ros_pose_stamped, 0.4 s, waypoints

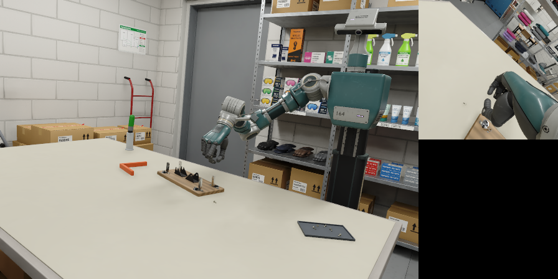R 583 -288 141, 0 0 -100, 100 2 0, 3, tips 17 34 106, 18 60 108, 6 44 74, -10 40 66, -21 39 59. Base. Camera 1480 337 420, -79 -58 -18, -60 79 9
pose: {position: {x: 0.5831, y: -0.2876, z: 0.1414}, orientation: {x: 0.700, y: 0.714, z: -0.001, w: 0.002}}
gripper: {position: 0.0026}
thumb: {thumb_x: 0.0172, thumb_y: 0.0342, thumb_z: 0.1064}
index: {index_x: 0.0183, index_y: 0.0600, index_z: 0.1082}
middle: {middle_x: 0.0060, middle_y: 0.0437, middle_z: 0.0740}
ring: {ring_x: -0.0098, ring_y: 0.0405, ring_z: 0.0658}
little: {little_x: -0.0215, little_y: 0.0390, little_z: 0.0595}
base: {forward: 0.0000, left: 0.0000, turn_left: 0.000}

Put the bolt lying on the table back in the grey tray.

pose: {position: {x: 0.5839, y: -0.2782, z: 0.0466}, orientation: {x: 0.701, y: 0.713, z: -0.001, w: 0.001}}
gripper: {position: 0.0021}
thumb: {thumb_x: 0.0172, thumb_y: 0.0343, thumb_z: 0.1064}
index: {index_x: 0.0189, index_y: 0.0598, index_z: 0.1075}
middle: {middle_x: 0.0060, middle_y: 0.0436, middle_z: 0.0748}
ring: {ring_x: -0.0099, ring_y: 0.0398, ring_z: 0.0659}
little: {little_x: -0.0213, little_y: 0.0391, little_z: 0.0596}
base: {forward: -0.0002, left: -0.0002, turn_left: 0.000}
